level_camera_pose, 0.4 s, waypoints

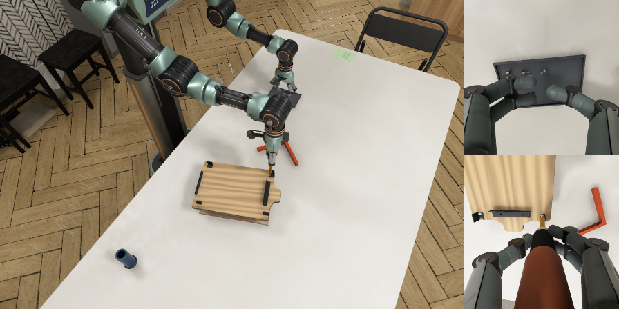R 89 870 569, 0 100 2, 11 -2 99, 18, tips 0 -18 145, 12 16 146, -12 18 146. L 180 1038 1033, -1 100 0, -81 -1 58, 11, tips 0 15 129, 12 -14 130, -12 -13 131. Base. Camera 1088, -4 83 56, 100 5 0
R522718392500600502511498599018t500500500i500500500m500500500 L545760508499600500419499558011t500500500i500500500m500500500 B500500500

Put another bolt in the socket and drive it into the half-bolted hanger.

R522713392500600502511498599003t500532483i500475488m500473487 Lt500499500
